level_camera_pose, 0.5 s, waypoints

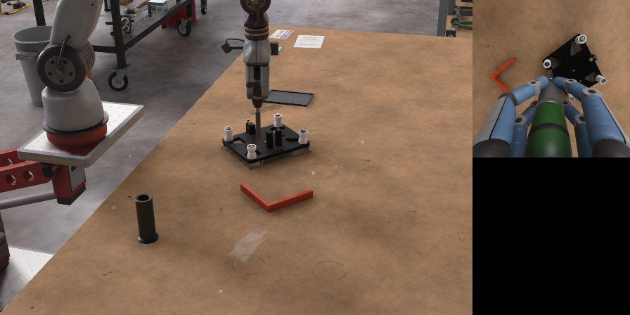R 30 719 1726, 0 100 0, 8 0 100, 6, tips 21 -11 145, 18 11 146, -18 4 145, -18 -7 145. Base. Camera 928, -2 46 89, 100 4 0
R508680682500600500508500600006t500500500i500500500m500500500r500500500 B500500500

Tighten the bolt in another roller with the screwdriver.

R533676694500600500508500600000t498522488i500466478m500468477r500532478
